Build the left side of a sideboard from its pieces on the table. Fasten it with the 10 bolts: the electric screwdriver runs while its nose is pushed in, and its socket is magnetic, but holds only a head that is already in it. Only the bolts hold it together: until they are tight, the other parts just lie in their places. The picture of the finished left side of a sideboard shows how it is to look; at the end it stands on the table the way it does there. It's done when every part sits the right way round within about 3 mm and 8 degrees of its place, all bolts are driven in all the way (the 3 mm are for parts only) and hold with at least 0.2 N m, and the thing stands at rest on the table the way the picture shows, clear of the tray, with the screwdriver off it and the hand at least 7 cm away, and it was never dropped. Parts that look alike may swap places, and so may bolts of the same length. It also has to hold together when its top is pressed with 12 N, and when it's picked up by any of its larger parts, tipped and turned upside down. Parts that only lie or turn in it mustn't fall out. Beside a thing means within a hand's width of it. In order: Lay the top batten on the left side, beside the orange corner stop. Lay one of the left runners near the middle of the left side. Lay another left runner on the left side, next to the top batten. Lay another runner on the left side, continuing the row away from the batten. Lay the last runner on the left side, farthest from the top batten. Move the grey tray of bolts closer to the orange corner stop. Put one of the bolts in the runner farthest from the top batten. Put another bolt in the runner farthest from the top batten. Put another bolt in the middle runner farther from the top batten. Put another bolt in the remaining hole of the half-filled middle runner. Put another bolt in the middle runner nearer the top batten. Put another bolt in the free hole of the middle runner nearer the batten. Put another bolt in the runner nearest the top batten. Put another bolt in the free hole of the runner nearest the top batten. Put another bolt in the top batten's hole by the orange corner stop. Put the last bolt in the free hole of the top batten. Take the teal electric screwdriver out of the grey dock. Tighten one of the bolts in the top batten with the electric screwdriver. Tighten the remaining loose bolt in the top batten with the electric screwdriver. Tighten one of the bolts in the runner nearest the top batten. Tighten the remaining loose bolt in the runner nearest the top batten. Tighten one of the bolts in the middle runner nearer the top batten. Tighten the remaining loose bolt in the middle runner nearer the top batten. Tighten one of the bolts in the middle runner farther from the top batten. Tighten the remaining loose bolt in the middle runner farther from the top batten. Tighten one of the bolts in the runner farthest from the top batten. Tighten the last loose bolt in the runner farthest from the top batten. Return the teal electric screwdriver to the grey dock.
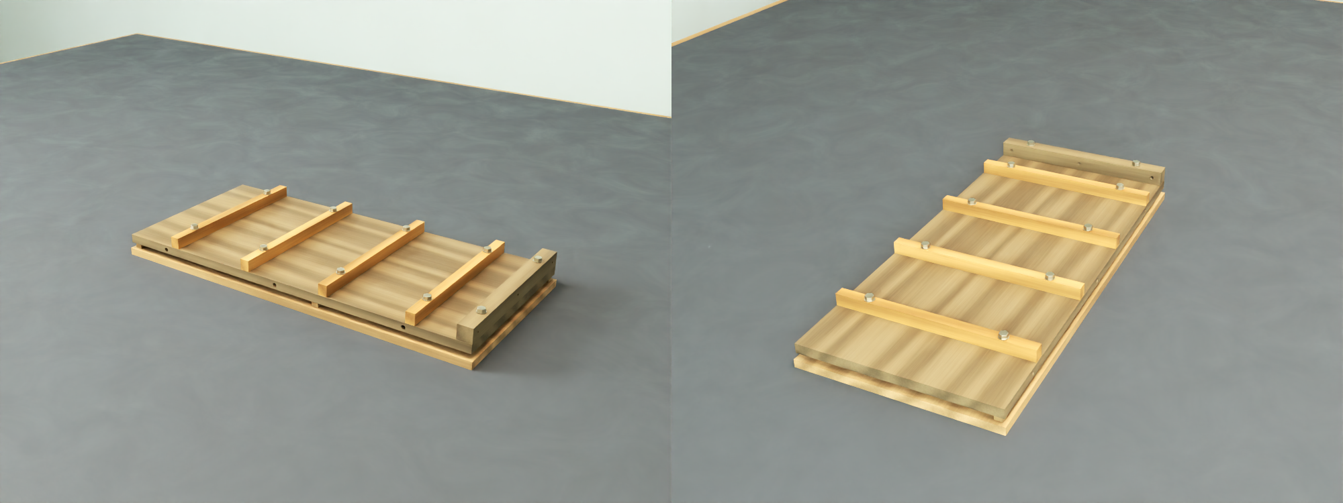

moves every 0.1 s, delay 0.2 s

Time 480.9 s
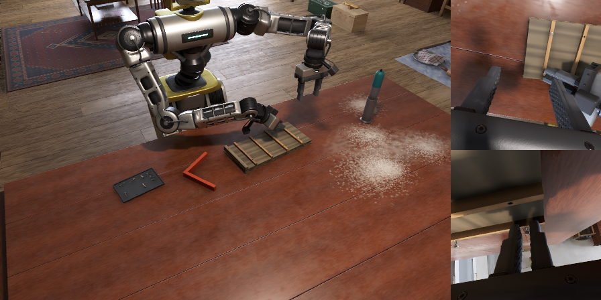C540 R553712537564566539447502585011e447688514 L572676532500600500410500457060e590639599

hold
hold
hold
hold
hold
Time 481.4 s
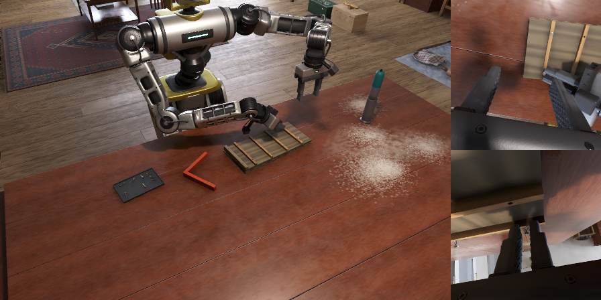C540 R553712537564566539447502585011e447688514 L572676532500600500410500457060e590639599

hold
hold
hold
hold
hold
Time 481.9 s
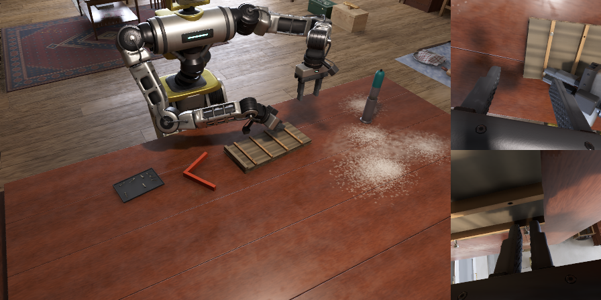C540 R553712537564566539447502585011e447688514 L572676532500600500410500457060e590639599

hold
hold
hold
hold
hold
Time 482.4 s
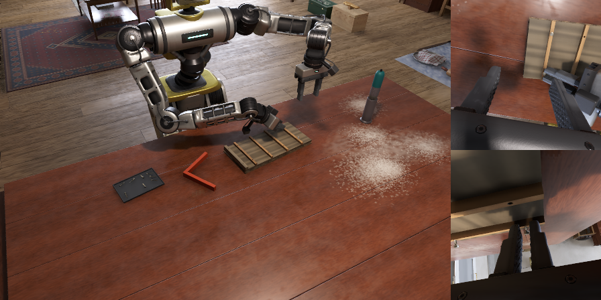C540 R553712537564566539447502585011e447688514 L572676532500600500410500457060e590639599

hold
R500499500
R499495499
R495490497498498499500
R489487493494493498500
